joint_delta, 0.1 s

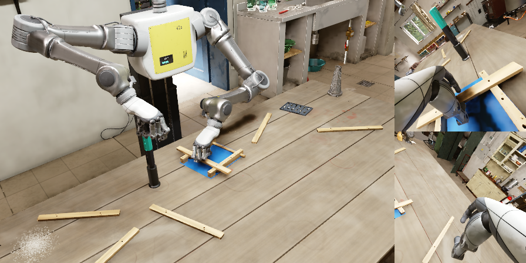R joints 103 98 -115 124 81 -32 26, 577 -400 304, -1 0 -100, 91 42 0, 22, tips 15 24 122, 17 77 124, 7 47 80, -11 44 71. L joints 39 21 -71 109 37 -56 10, 458 -126 31, 1 -7 -100, -22 97 -7, 15, tips 16 -29 122, 18 -72 124, 7 -47 80, -11 -43 71. Torso joints 751. Base. Camera 1450 -844 876, -71 50 -50, 61 79 -7

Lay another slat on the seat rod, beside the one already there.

R496498500507483502518501t500499500i500501499m500500500r500500500 L502501502505502496502501t500500500i500500500m500500500r500500500 B500500500
